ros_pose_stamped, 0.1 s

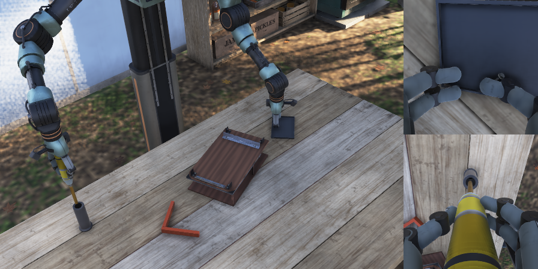R 366 -646 1029, 0 0 -100, -99 -15 0, 24, tips 0 -22 145, 12 19 146, -12 18 146. L 414 260 768, -15 17 -97, 65 -72 -22, 19, tips 0 18 129, 12 -18 131, -12 -18 131. Base. Camera 1520 -916 2012, -64 45 -63, 62 78 -8
right_pose: {position: {x: 0.3656, y: -0.6461, z: 1.0294}, orientation: {x: 0.758, y: -0.652, z: -0.001, w: 0.001}}
right_gripper: {position: 0.0238}
right_thumb: {thumb_x: 0.0000, thumb_y: -0.0223, thumb_z: 0.1447}
right_index: {index_x: 0.0115, index_y: 0.0188, index_z: 0.1464}
right_middle: {middle_x: -0.0115, middle_y: 0.0185, middle_z: 0.1460}
left_pose: {position: {x: 0.4143, y: 0.2599, z: 0.7683}, orientation: {x: -0.927, y: -0.358, z: 0.039, w: 0.106}}
left_gripper: {position: 0.0191}
left_thumb: {thumb_x: 0.0000, thumb_y: 0.0184, thumb_z: 0.1289}
left_index: {index_x: 0.0115, index_y: -0.0180, index_z: 0.1306}
left_middle: {middle_x: -0.0115, middle_y: -0.0177, middle_z: 0.1308}
base: {forward: 0.0000, left: 0.0000, turn_left: 0.000}

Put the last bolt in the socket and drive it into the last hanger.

right_pose: {position: {x: 0.3657, y: -0.6460, z: 1.0307}, orientation: {x: 0.758, y: -0.652, z: 0.000, w: 0.001}}
right_gripper: {position: 0.0091}
right_thumb: {thumb_x: 0.0000, thumb_y: 0.0034, thumb_z: 0.1332}
right_index: {index_x: 0.0115, index_y: -0.0033, index_z: 0.1376}
right_middle: {middle_x: -0.0115, middle_y: -0.0012, middle_z: 0.1381}
left_pose: {position: {x: 0.4145, y: 0.2604, z: 0.7685}, orientation: {x: -0.927, y: -0.358, z: 0.039, w: 0.106}}
left_gripper: {position: 0.0200}
left_thumb: {thumb_x: 0.0000, thumb_y: 0.0188, thumb_z: 0.1293}
left_index: {index_x: 0.0115, index_y: -0.0177, index_z: 0.1305}
left_middle: {middle_x: -0.0115, middle_y: -0.0178, middle_z: 0.1307}
